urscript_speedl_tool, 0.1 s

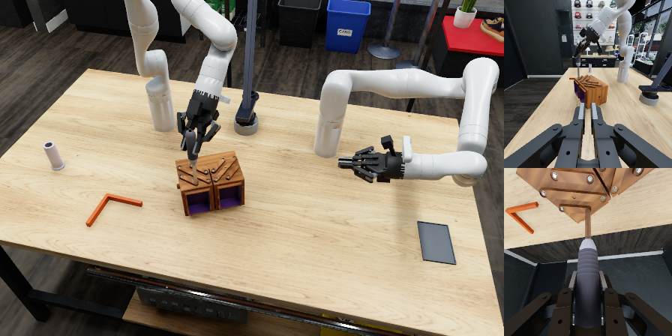R -162 748 846, -30 74 -60, 90 0 -44, 29. L 276 781 809, -97 14 21, 22 0 98, 8. Camera 1046, 1 70 71, 100 -1 0

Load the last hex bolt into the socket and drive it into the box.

speedl(in_tool([0.005, -0.001, 0.004, 0.00, 0.00, 0.00]), a=5) # right
rq_move(255) # right
speedl(in_tool([0.000, 0.000, 0.000, 0.00, 0.00, 0.00]), a=5) # left
rq_move(228) # left
